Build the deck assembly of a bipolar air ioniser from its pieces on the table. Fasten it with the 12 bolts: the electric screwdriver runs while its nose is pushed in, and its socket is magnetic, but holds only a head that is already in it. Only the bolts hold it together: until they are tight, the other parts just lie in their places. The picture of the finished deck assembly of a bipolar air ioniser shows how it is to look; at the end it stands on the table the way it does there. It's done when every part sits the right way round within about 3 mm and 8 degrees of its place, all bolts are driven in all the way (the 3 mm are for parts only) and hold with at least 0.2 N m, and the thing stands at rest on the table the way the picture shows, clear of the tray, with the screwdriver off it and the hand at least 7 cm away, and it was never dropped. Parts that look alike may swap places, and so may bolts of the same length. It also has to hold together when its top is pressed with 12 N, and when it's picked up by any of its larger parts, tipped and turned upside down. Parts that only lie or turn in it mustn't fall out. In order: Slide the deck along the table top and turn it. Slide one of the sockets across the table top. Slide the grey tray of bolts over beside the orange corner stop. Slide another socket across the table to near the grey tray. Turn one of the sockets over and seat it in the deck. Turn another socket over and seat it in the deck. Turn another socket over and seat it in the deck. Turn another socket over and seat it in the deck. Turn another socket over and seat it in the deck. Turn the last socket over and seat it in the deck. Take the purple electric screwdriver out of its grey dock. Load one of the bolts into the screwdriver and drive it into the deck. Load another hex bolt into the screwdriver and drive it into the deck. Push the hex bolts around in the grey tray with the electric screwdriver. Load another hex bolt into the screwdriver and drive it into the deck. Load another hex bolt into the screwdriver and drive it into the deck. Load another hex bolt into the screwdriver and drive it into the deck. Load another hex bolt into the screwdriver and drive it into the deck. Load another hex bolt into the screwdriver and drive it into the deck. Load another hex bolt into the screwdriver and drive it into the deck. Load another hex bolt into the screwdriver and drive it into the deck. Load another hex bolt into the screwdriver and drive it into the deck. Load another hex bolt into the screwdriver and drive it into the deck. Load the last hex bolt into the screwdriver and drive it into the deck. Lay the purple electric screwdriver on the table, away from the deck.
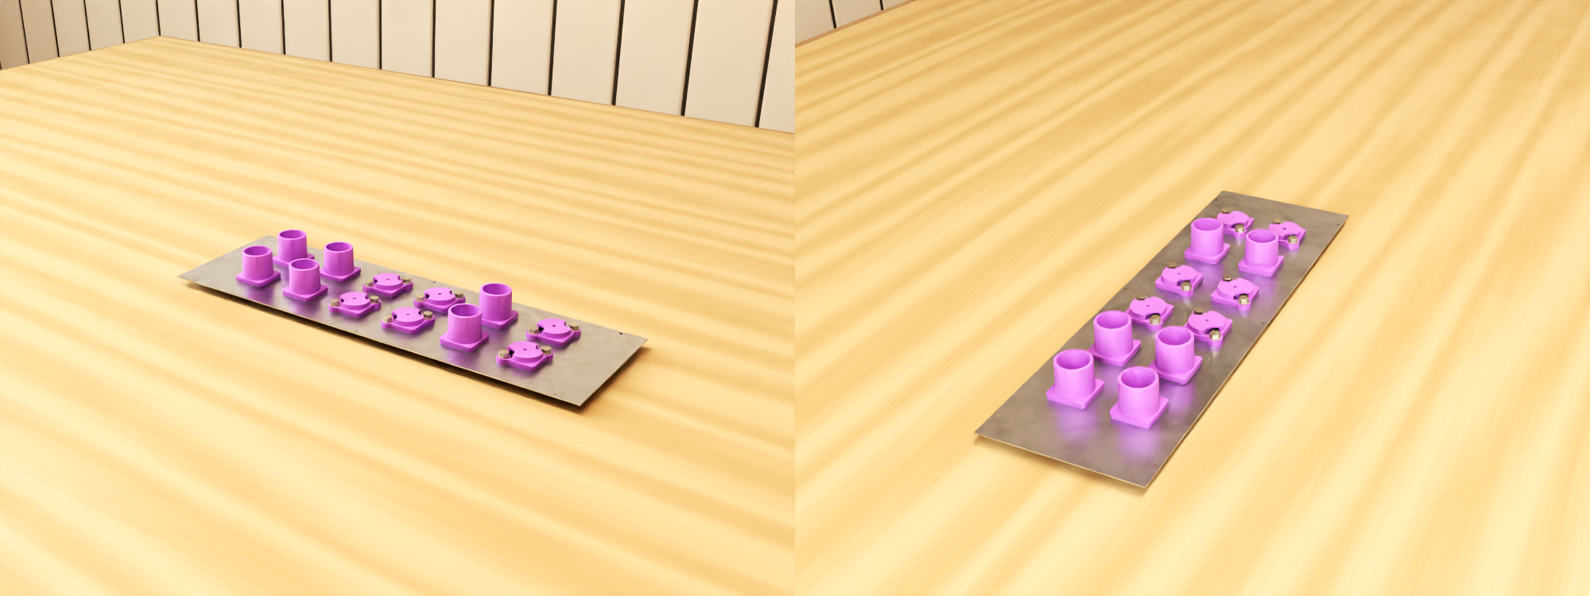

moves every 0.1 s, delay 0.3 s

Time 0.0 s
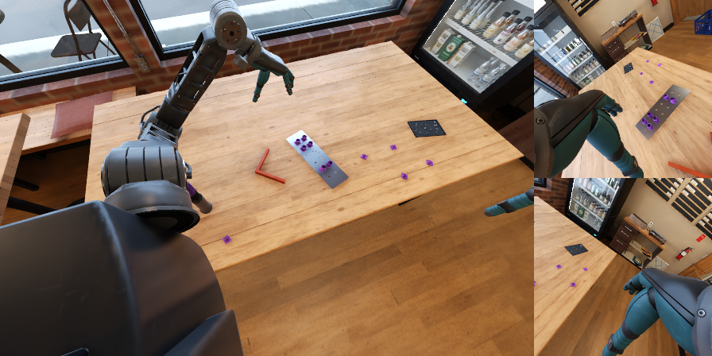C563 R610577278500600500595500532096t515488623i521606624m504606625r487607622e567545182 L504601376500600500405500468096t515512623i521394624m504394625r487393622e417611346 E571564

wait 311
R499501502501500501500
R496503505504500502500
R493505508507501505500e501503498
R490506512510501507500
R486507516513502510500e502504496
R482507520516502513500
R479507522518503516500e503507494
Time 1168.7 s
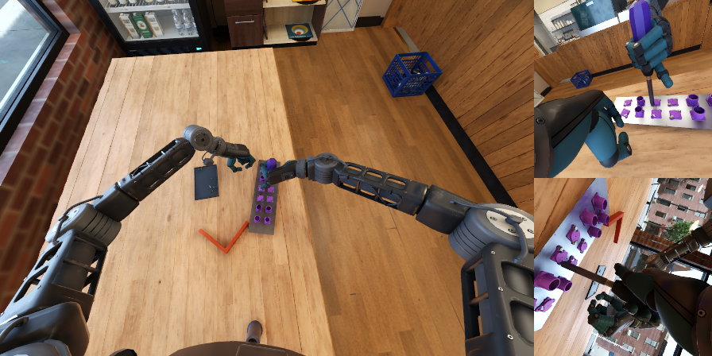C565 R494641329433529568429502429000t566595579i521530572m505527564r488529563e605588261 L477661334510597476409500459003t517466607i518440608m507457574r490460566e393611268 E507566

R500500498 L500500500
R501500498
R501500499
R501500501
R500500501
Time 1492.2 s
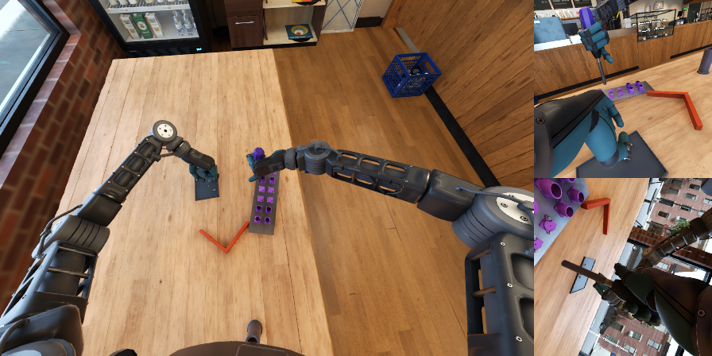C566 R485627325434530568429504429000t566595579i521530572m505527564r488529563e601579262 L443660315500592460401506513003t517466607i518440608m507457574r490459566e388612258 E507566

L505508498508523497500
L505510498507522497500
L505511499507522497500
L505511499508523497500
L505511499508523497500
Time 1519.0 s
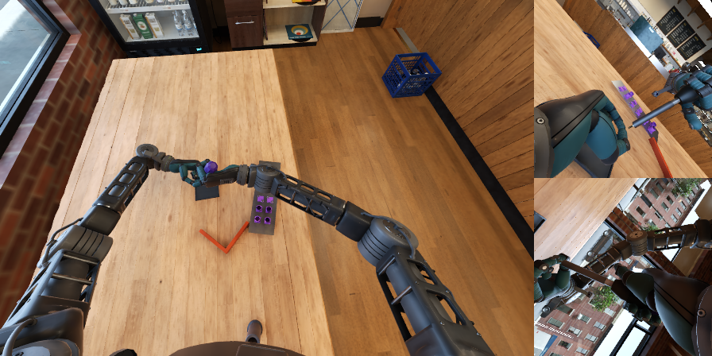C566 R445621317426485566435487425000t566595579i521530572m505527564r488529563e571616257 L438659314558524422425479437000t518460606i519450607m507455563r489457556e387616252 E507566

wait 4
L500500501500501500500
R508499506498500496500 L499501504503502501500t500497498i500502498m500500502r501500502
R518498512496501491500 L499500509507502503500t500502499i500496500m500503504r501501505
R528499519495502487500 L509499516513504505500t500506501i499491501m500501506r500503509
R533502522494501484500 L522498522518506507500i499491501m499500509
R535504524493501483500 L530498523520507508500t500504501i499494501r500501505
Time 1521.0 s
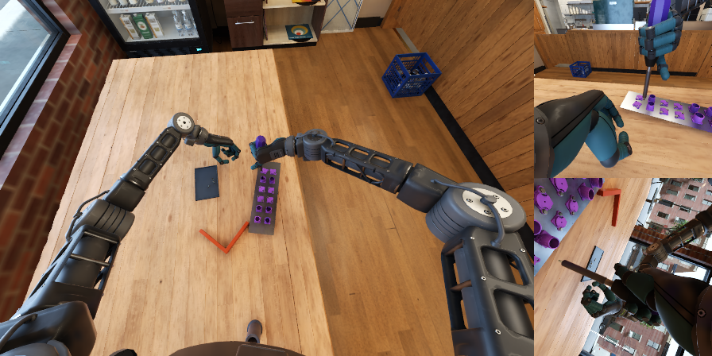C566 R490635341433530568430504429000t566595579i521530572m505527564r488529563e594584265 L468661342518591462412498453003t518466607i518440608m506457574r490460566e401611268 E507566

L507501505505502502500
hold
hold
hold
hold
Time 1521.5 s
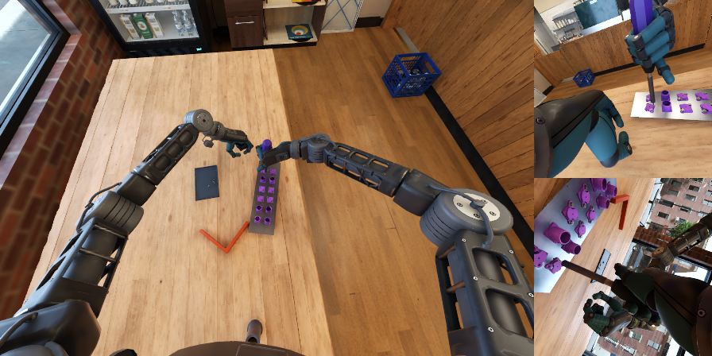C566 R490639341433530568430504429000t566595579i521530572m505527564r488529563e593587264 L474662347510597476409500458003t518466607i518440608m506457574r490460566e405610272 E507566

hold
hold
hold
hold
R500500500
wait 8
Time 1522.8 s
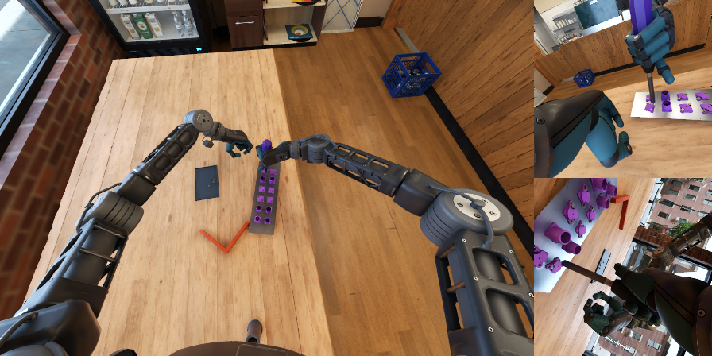C566 R490639341433530568430504429000t566595579i521530572m505527564r488529563e593587264 L474662347511597476409500458003t518466607i518440608m506457574r490460566e405610271 E507566

hold
hold
hold
hold
hold
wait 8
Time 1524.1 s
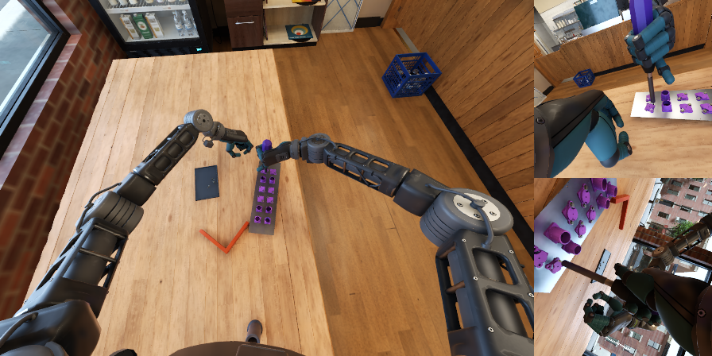C566 R490639341433530568430504429000t566595579i521530572m505527564r488529563e593587264 L474662347511597476409500458003t518466607i518440608m506457574r490460566e405610271 E507566

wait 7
R501499503
R502498508499500499500
R503498510499500498500
R502500508
R501501505500500499500
hold
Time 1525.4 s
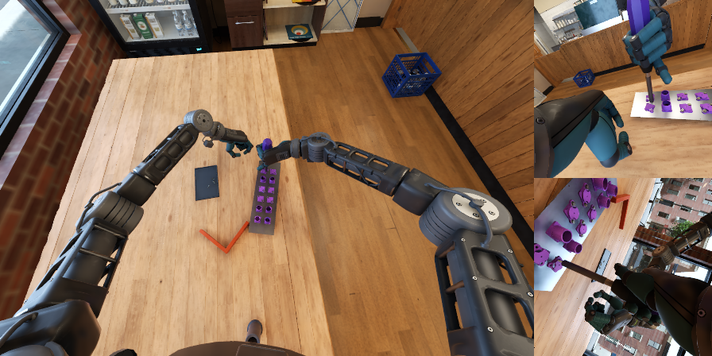C566 R491639343433531568430504429000t566595579i521530572m505527564r488529563e591587265 L474662347511597476409500458003t518466607i518440608m506457574r490460566e405610271 E507566

hold
hold
hold
hold
hold
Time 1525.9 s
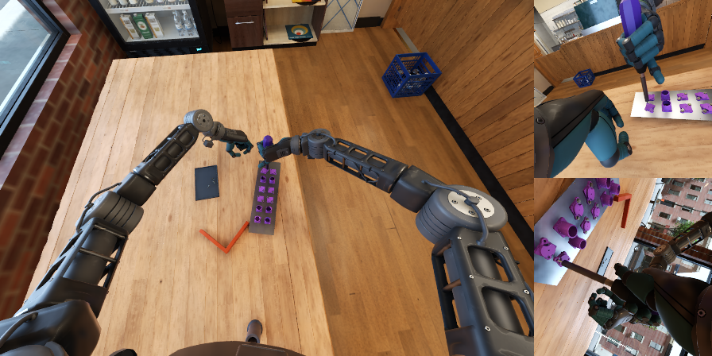C566 R492639345434531568430505429000t566595579i521530572m505527564r488529563e590587266 L474662347511597476409500458003t518466607i518440608m506457574r490460566e405610271 E507566

hold
hold
hold
hold
hold
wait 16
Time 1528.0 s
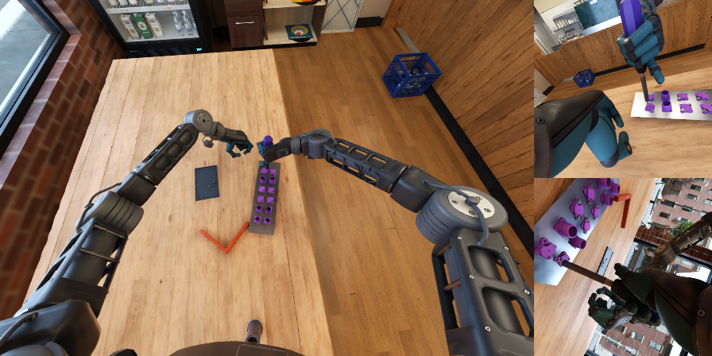C566 R492639345434531568430505429000t566595579i521530572m505527564r488529563e590587266 L474662347511597476409500458003t518466607i518440608m506457574r490460566e405610271 E507566

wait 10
R500500500
R500501500
R500502500
hold
R500501499
R501500499
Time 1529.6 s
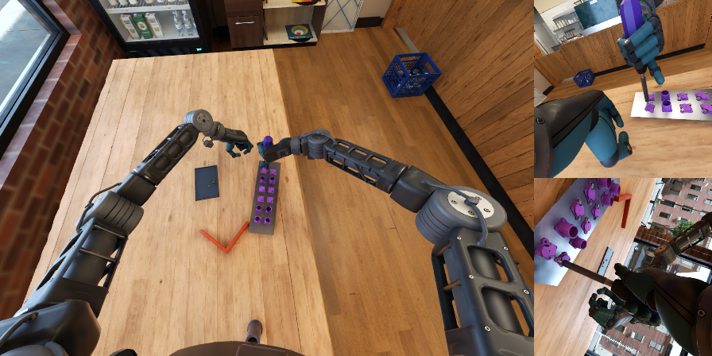C566 R492640345434531568430505429000t566595579i521530572m505527564r488529563e590587266 L474662347511597476409500458003t518466607i518440608m506457574r490460566e405610271 E507566

R502500499
R502500501e500497501
R502500502
R500500502
R498500501
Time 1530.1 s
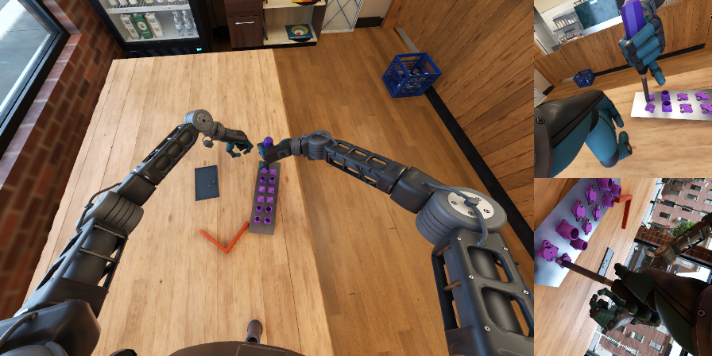C566 R492640345434531568430505429000t566595579i521530572m505527564r488529563e591587265 L474662347511597476409500458003t518466607i518440608m506457574r490460566e405610271 E507566

R497500500
R498500499
R500500498
R502501499
hold
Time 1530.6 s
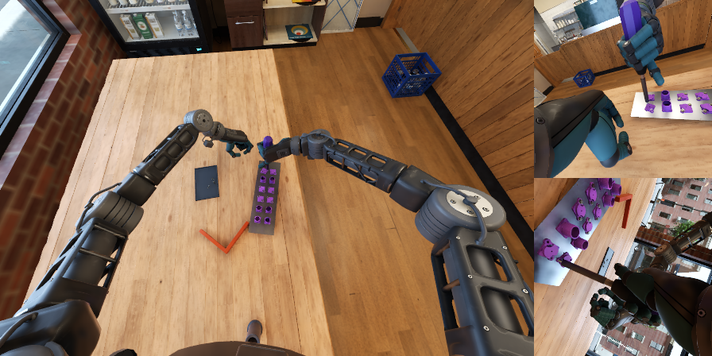C566 R491640345434532568430505429000t566595579i521530572m505527564r488529563e590587266 L474662347511597476409500458003t518466607i518440608m506457574r490460566e405610271 E507566

R501499502
R500499503
hold
R499499500
R500499499
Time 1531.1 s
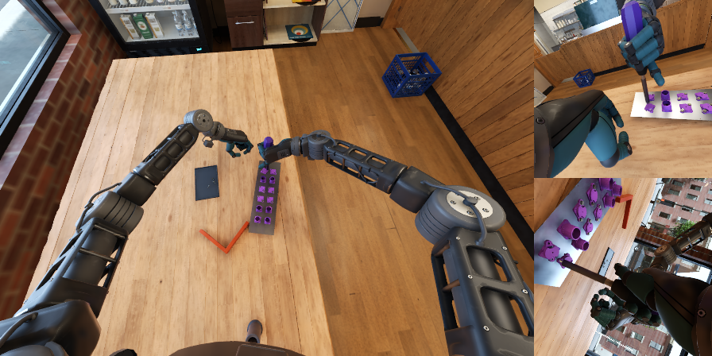C566 R492641345434531568430505429000t566595579i521530572m505527564r488529563e590587266 L474662347511597476409500458003t518466607i518440608m506457574r490460566e405610271 E507566

hold
R501500500
hold
hold
hold
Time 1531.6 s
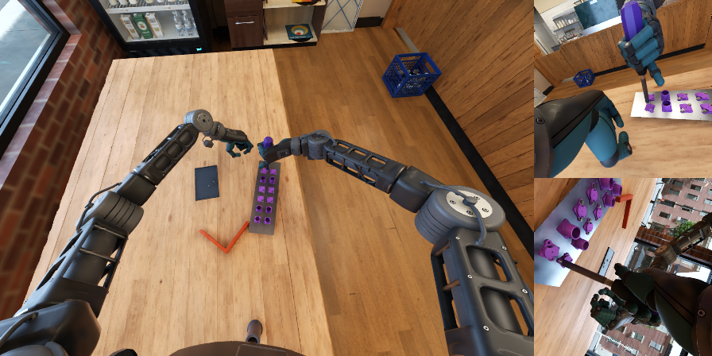C566 R492641345434531568430505429000t566595579i521530572m505527564r488529563e590587266 L474662347511597476409500458003t518466607i518440608m506457574r490460566e405610271 E507566

hold
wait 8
R500500499
hold
R501499498
R501499498
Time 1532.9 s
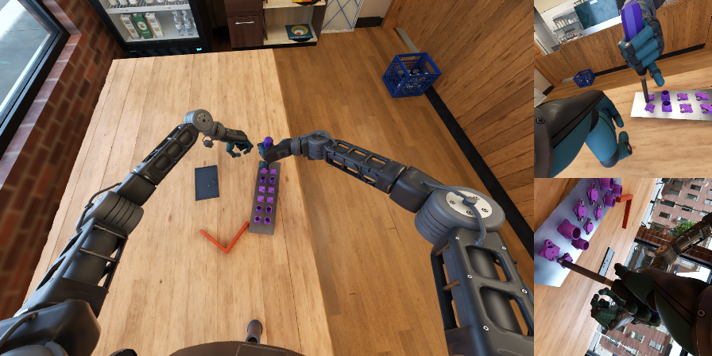C566 R492641345434531568430505429000t566595579i521530572m505527564r488529563e590587266 L474662347511597476409500458003t518466607i518440608m506457574r490460566e405610271 E507566

R500499498
R500500498
R500500498
R500500498
R500499498
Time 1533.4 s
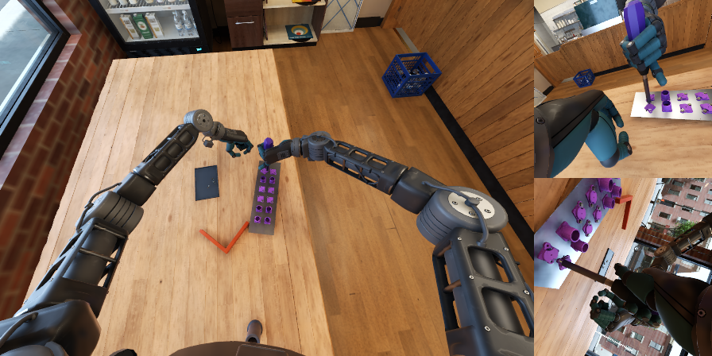C566 R492641344434531568430505429000t566595579i521530572m505527564r488529563e591587265 L474662347511597476409500458003t518466607i518440608m506457574r490460566e405610271 E507566

R499499498
R499499498
R499499498
hold
R499500499
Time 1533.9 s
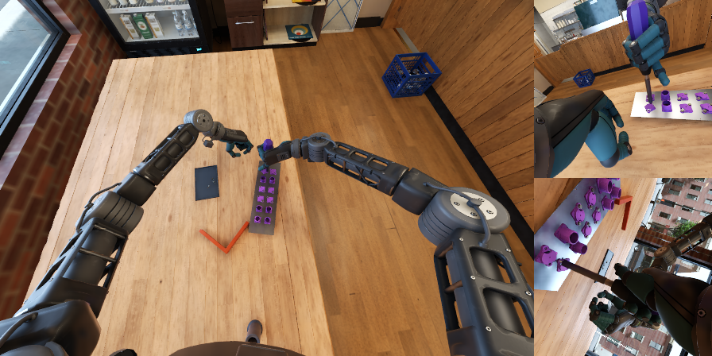C566 R492641343434531568430505429000t566595579i521530572m505527564r488529563e592587265 L474662347511597476409500458003t518466607i518440608m506457574r490460566e405610271 E507566

R498500498
R498500498
R499500498
R499500499
R499500499
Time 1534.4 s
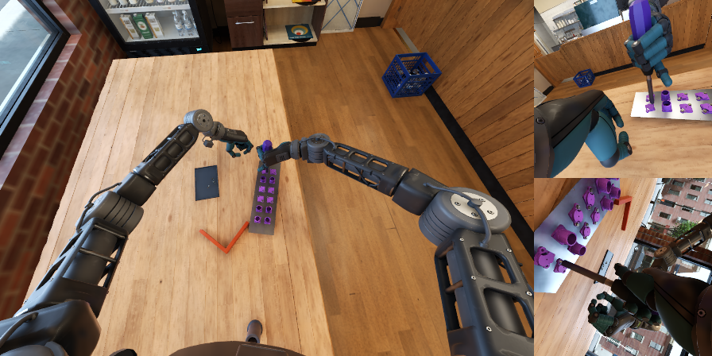C566 R491641342434531568430505429000t566595579i521530572m505527564r488529563e592587265 L474662347511597476409500458003t518466607i518440608m506457574r490460566e405610271 E507566

R498500499
R499500499
hold
R502500500
R502500501
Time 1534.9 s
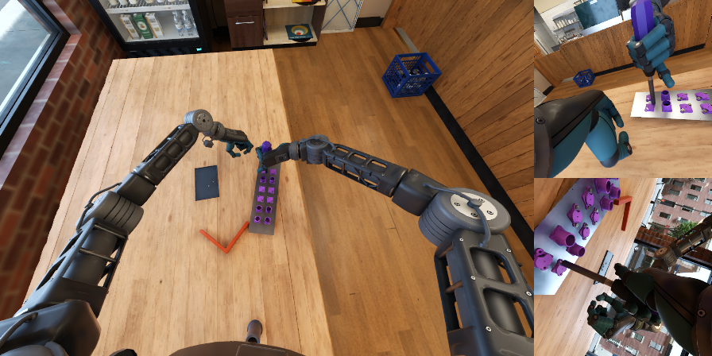C566 R490642341434531568430505429000t566595579i521530572m505527564r488529563e592588265 L474662347511597476409500458003t518466607i518440608m506457574r490460566e405610271 E507566

hold
R499500502
R498500501
hold
R499500499
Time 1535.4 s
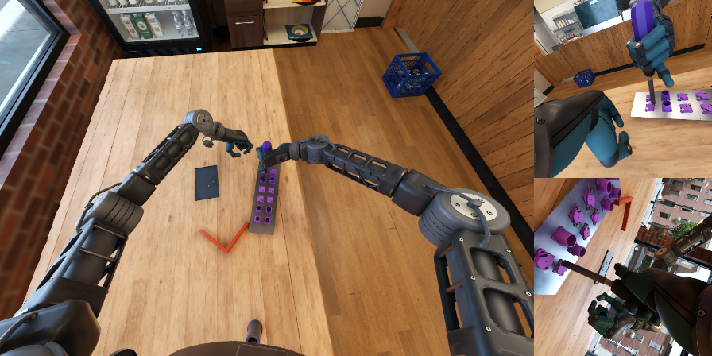C566 R491642341434531568430505429000t566595579i521530572m505527564r488529563e592588265 L474662347511597476409500458003t518466607i518440608m506457574r490460566e405610271 E507566

R500500498
R501500499
R501500501
hold
hold
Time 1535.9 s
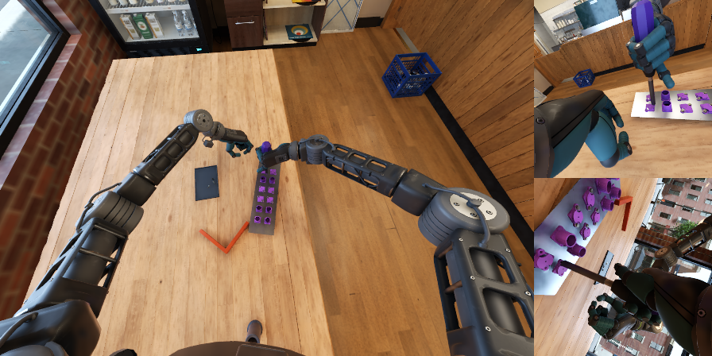C566 R490642341434531568430506429000t566595579i521530572m505527564r488529563e592588265 L474662347511597476409500458003t518466607i518440608m506457574r490460566e405610271 E507566

R500501500
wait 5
R499500499
R499499499r500503495
R500499499
R501499498
R501499499
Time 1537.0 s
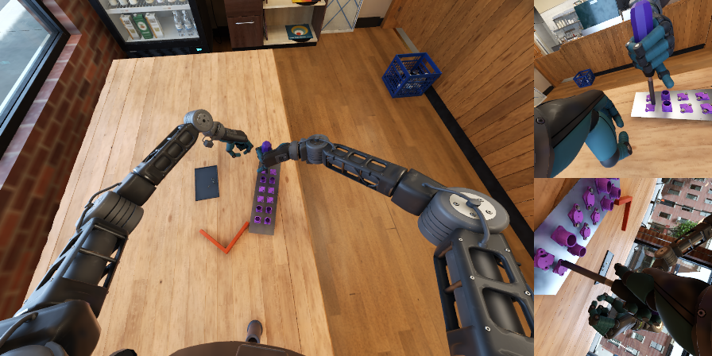C566 R492644347434532568430505429000t566595579i521530572m505527564r488529563e594590271 L476664353511597476409500458003t518466607i518440608m506457574r490460566e407612277 E507566

R502499501
R501500502
R499500502
R498500501
R498500499
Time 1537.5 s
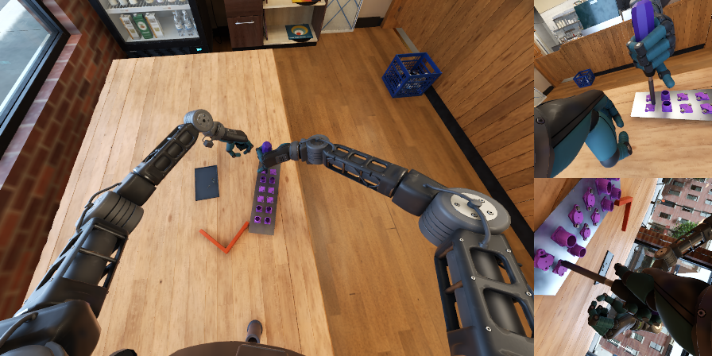C566 R491642341434531568430505429000t566595579i521530572m505527564r488529563e592588265 L474662347511597476409500458003t518466607i518440608m506457574r490460566e405610271 E507566

R499500498
R501500498
R501500499
R501500501
hold
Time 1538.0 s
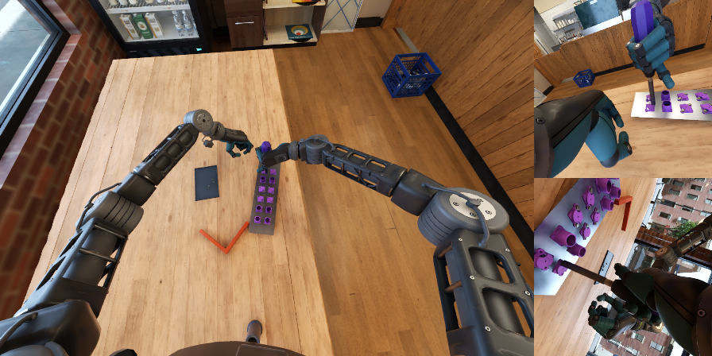C566 R492644347434532568430506429000t566595579i521530572m505527564r488529563e594590271 L476663353511597476409500458003t518466607i518440608m506457574r490460566e407612277 E507566

R500500500
R499500500
hold
hold
hold
hold
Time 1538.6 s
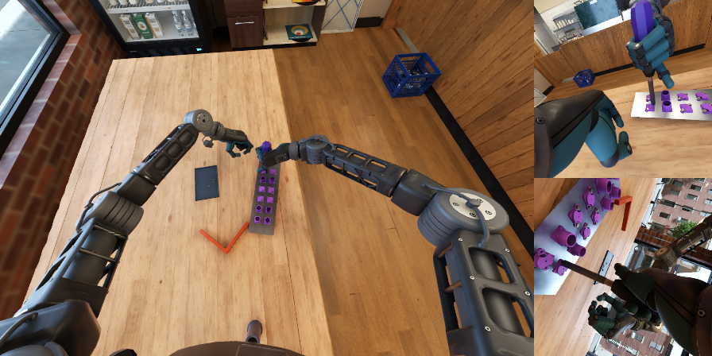C566 R492644347434532568430505429000t566595579i521530572m505527564r488529563e594590271 L476663353511597476409500458003t518466607i518440608m506457574r490460566e407612277 E507566

hold
R500501500
R500502500
R500504500
R500505500
R500505500
R500505500
R500505499
R500505499
hold
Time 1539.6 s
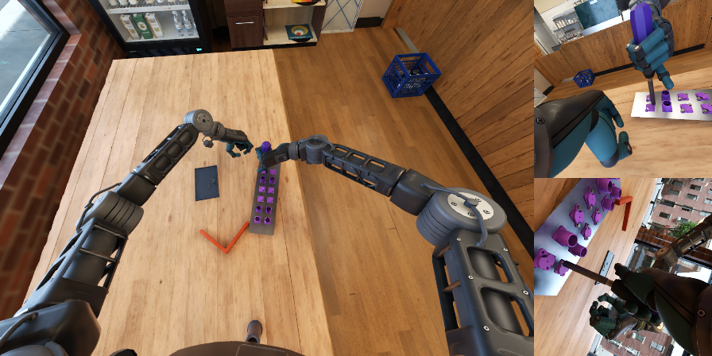C566 R492645348434533567430505429000t566595579i521530572m505527564r488529563e593590271 L476664353511597476409500458003t518466607i518440608m506457574r490460566e407612277 E507566

hold
hold
hold
hold
R500505500
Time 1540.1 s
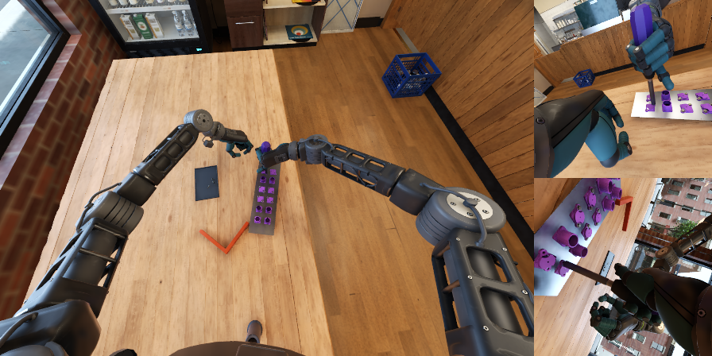C566 R492645347434533567430505429000t566595579i521530572m505527564r488529563e593590271 L476664353511597476409500458003t518466607i518440608m506457574r490460566e407612277 E507566

hold
hold
hold
hold
R501505499
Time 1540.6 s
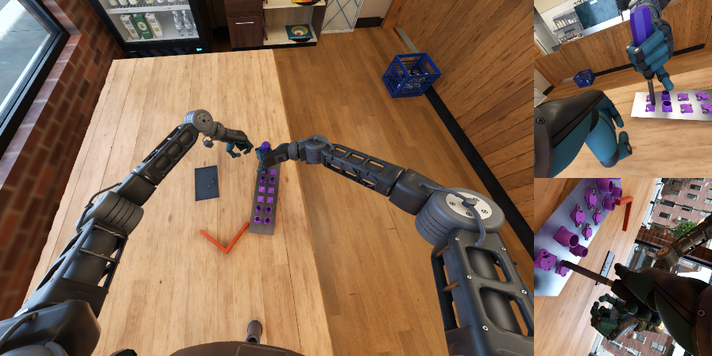C566 R492645348434533567430505429000t566595579i521530572m505527564r488529563e593590271 L476663353511597476409500458003t518466607i518440608m506457574r490460566e407612277 E507566

hold
hold
R500505499
hold
hold
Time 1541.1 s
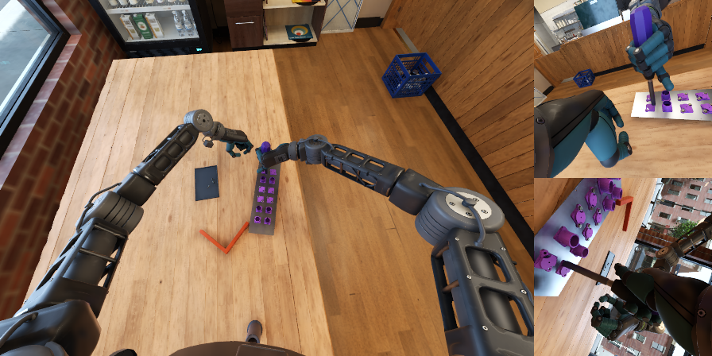C566 R492645348434533567430505429000t566595579i521530572m505527564r488529563e593590271 L476663353511597476409500458003t518466607i518440608m506457574r490460566e407612277 E507566

hold
hold
hold
R501505499
hold
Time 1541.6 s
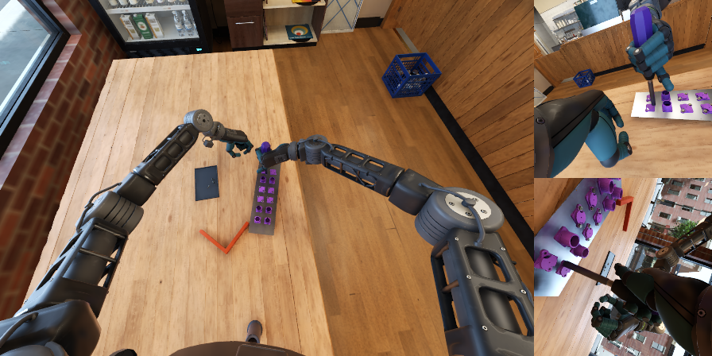C566 R492646348434533567430505429000t566595579i521530572m505527564r488529563e593590271 L476663353511597476409500458003t518466607i518440608m506457574r490460566e407612277 E507566

R500505499
hold
hold
hold
hold
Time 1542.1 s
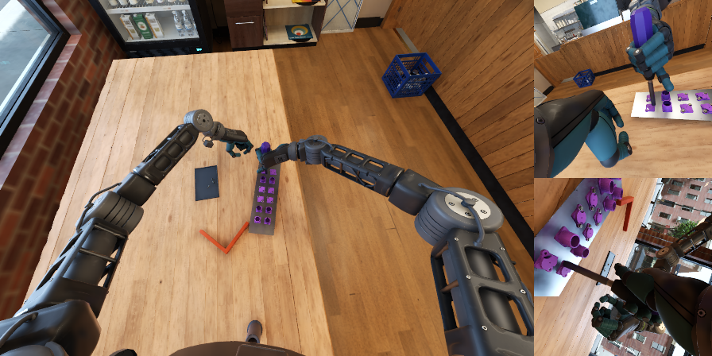C566 R492646348434533567430505429000t566595579i521530572m505527564r488529563e593590271 L476663353511597476409500458003t518466607i518440608m506457574r490460566e407612277 E507566

hold
hold
hold
hold
hold
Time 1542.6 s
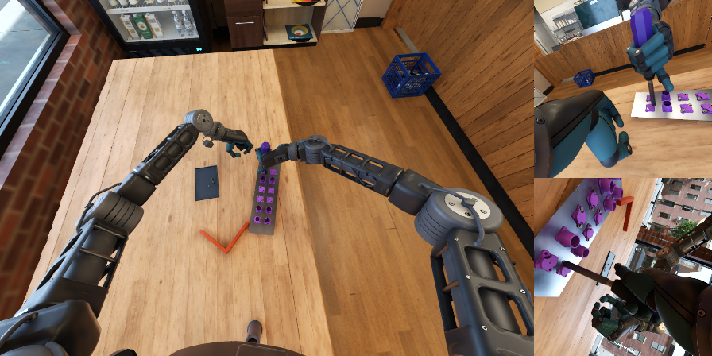C566 R492646348434533567430505429000t566595579i521530572m505527564r488529563e593590271 L476663353511597476409500458003t518466607i518440608m506457574r490460566e407612277 E507566

hold
R501503500
R501501499
R501500499
R501500499
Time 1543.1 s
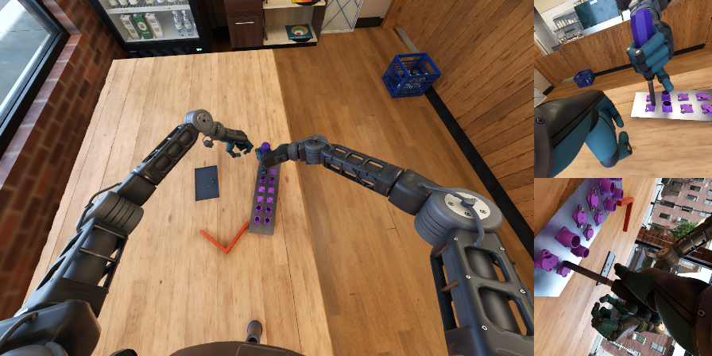C566 R492646348434533567430505428000t566595579i521530572m505527564r488529563e593590271 L476663353511597476409500458003t518466607i518440608m506457574r490460566e407612277 E507566

R501500499
hold
hold
hold
hold
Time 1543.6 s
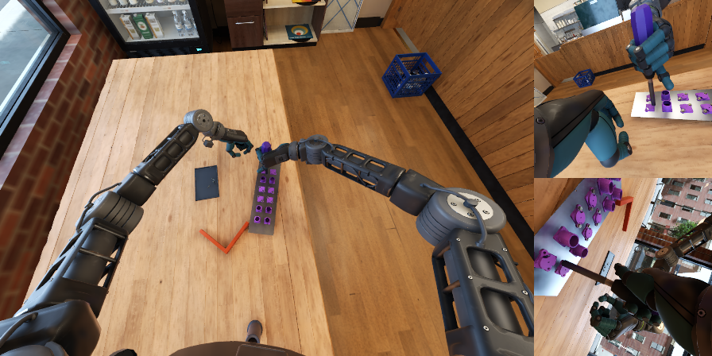C566 R492645347434532568430505429000t566595579i521530572m505527564r488529563e593590271 L476663353511597476409500458003t518466607i518440608m506457574r490460566e407612277 E507566

hold
hold
hold
hold
hold
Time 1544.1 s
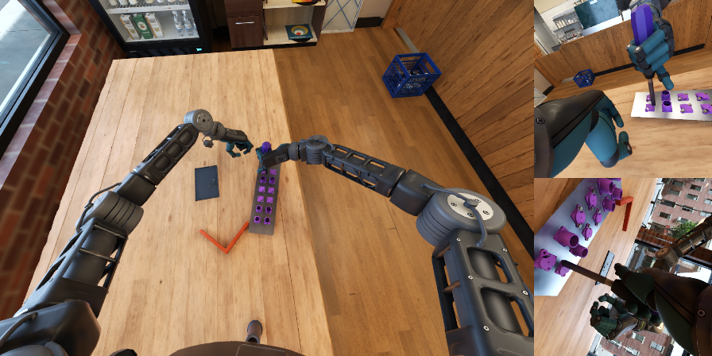C566 R492645347434532568430505429000t566595579i521530572m505527564r488529563e593590271 L476663353511597476409500458003t518466607i518440608m506457574r490460566e407612277 E507566

hold
hold
hold
hold
hold
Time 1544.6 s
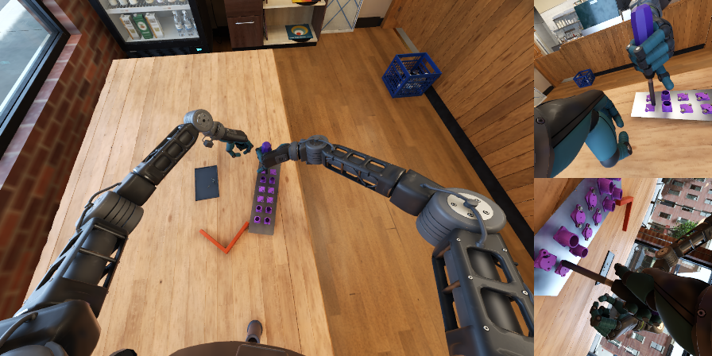C566 R492645347434532568430505429000t566595579i521530572m505527564r488529563e593590271 L476663353511597476409500458003t518466607i518440608m506457574r490460566e407612277 E507566

hold
hold
hold
hold
L494500495499493498500
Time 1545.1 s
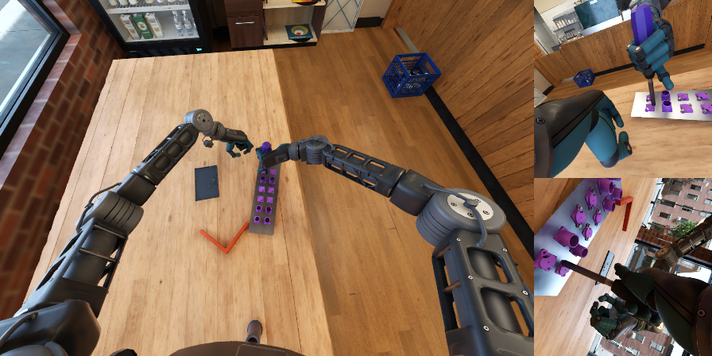C566 R492645347434532568430505429000t566595579i521530572m505527564r488529563e593590271 L476663353511597476409500458003t518466607i518440608m506457574r490460566e407612277 E507566

R500500499 L486499488497483496500
R500500499 L479499483495478495500
R500499499 L479499482495477494500
R500498496503500500500 L480498483495476494500
R500497490508500499500 L480498483495476494500
